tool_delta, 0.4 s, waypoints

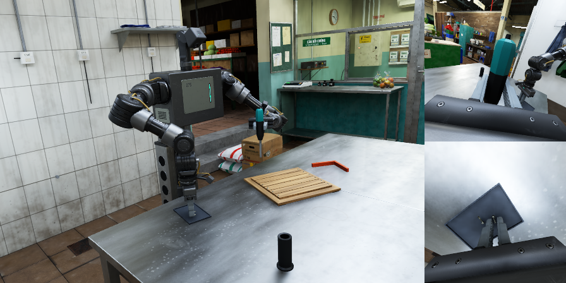R -121 568 1122, 0 100 0, 14 0 -99, 10. L 187 304 1356, -19 0 -98, -98 0 19, 32. Base. Camera 588, -2 25 97, 100 7 0

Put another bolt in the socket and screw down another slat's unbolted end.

R499499506500500500497 L500501500500500500469 B500500500
